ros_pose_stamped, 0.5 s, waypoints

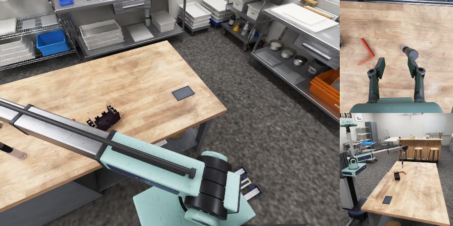R 707 714 263, -29 -3 -96, -9 100 0, 56. Base. Camera 20 138 899, 52 -25 -82, -44 -90 0
pose: {position: {x: 0.7067, y: 0.7137, z: 0.2628}, orientation: {x: 0.043, y: -0.988, z: 0.007, w: 0.145}}
gripper: {position: 0.0556}
base: {forward: 0.0000, left: 0.0000, turn_left: 0.000}

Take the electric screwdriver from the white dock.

pose: {position: {x: 0.6943, y: 0.7541, z: 0.2817}, orientation: {x: 0.170, y: -0.985, z: 0.005, w: 0.015}}
base: {forward: 0.0000, left: -0.0003, turn_left: 0.000}
